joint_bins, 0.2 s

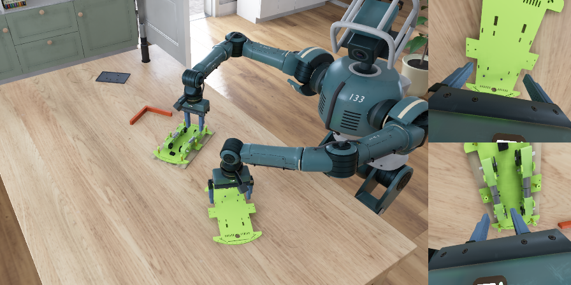R joints 105 66 -106 95 -84 87 -3, 464 -379 79, -1 0 -100, 52 -86 -1, 46. L joints 94 3 -102 56 -75 81 117, 549 -15 47, -4 -8 -100, 91 -42 -1, 110. Torso joints 255. Base. Camera 1114 763 1017, -43 -66 -61, -84 54 0

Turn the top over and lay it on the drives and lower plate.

128 128 128 128 128 128 128 106 126 128 127 130 126 125 130 255 128 128 128 128
